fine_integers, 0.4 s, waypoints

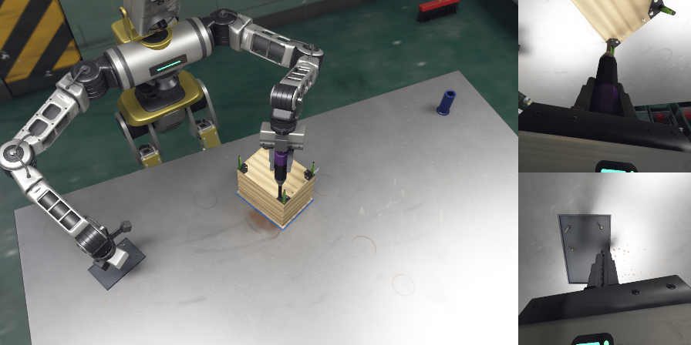R 446 -368 813, -5 16 -99, 87 49 4, 2. L 547 112 1072, 25 -19 -95, 62 78 1, 34. Base. Camera 1176 -326 2148, -49 29 -82, 52 85 -1
44562,-36818,81285,-15153,-26024,-1760,168,54693,11189,107175,9354,26821,-1373,3361,0,0,0

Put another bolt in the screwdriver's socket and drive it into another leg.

44927,-32361,83285,-15120,-24092,-3803,13,54693,11189,106775,9170,26888,-1361,2363,-8,-1,-2
